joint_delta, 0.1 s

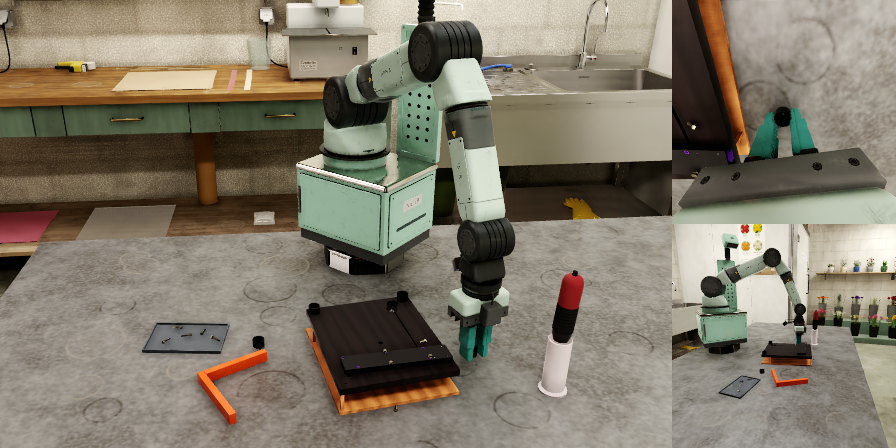R joints -64 59 -1 97 2 24 -1, 219 413 29, -1 -1 -100, -89 45 0, 21. Camera 1141 840 712, -71 -58 -40, -63 78 0

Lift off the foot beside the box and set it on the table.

R500504500498500498500479
